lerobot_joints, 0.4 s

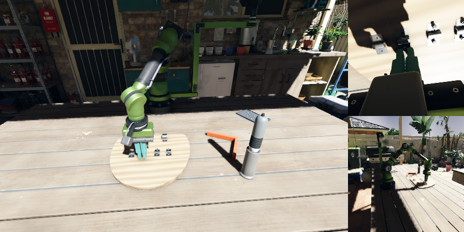R joints -21 47 -41 93 16 67 132, 451 -61 33, -5 0 -100, 3 100 0, 6. Camera 906 29 422, -88 5 -47, 7 100 -2
{"j1.pos": -21.1, "j2.pos": 46.7, "j3.pos": -41.2, "j4.pos": 92.8, "j5.pos": 15.8, "j6.pos": 66.9, "j7.pos": 132.0, "grip.pos": 7}

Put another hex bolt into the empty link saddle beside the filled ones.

{"j1.pos": -21.3, "j2.pos": 46.8, "j3.pos": -41.1, "j4.pos": 93.0, "j5.pos": 16.0, "j6.pos": 66.7, "j7.pos": 132.1, "grip.pos": 5}
